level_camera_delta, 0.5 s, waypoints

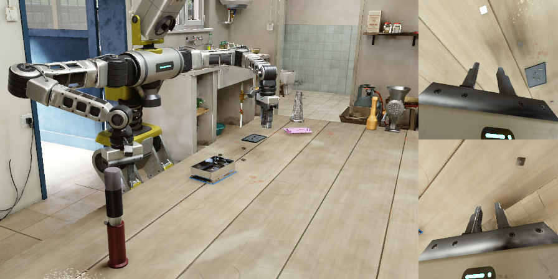R -249 482 1134, 1 100 1, -80 1 -60, 28. L 238 419 1633, 1 100 -1, -31 1 95, 40. Base. Camera 553, 0 29 96, 100 -1 0

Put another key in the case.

R463543455498538501502 L500502500500500500500
